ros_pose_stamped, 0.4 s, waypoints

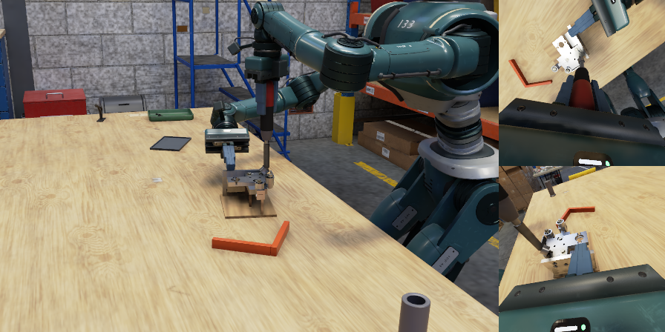R 527 69 844, -6 93 -37, 100 6 0, 0. L 444 91 989, -1 0 -100, -68 -74 0, 31. Base. Camera 585 1378 1267, -7 -95 -31, -100 7 1
right_pose: {position: {x: 0.5274, y: 0.0687, z: 0.8443}, orientation: {x: -0.564, y: -0.604, z: -0.386, w: 0.410}}
right_gripper: {position: 0.0000}
left_pose: {position: {x: 0.4444, y: 0.0910, z: 0.9888}, orientation: {x: -0.931, y: 0.364, z: 0.003, w: 0.000}}
left_gripper: {position: 0.0310}
base: {forward: 0.0000, left: 0.0000, turn_left: 0.000}

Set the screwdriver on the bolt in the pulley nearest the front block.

right_pose: {position: {x: 0.5278, y: 0.0681, z: 0.8404}, orientation: {x: -0.567, y: -0.605, z: -0.382, w: 0.408}}
left_pose: {position: {x: 0.4453, y: 0.0916, z: 0.9961}, orientation: {x: -0.931, y: 0.364, z: 0.004, w: 0.000}}
left_gripper: {position: 0.0002}
